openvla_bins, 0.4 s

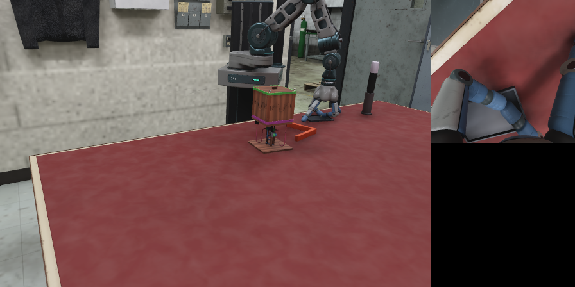R 478 -108 1492, -4 92 39, 61 33 -72, 0, tips 0 -7 126, 129 0 133, 0 7 127, -130 0 132. Base. Camera 1169, 2 -93 -36

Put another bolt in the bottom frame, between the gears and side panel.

128 114 122 128 128 128 0 128 129 127 126 128 129 128 128 128 129 128 129 128 128 128
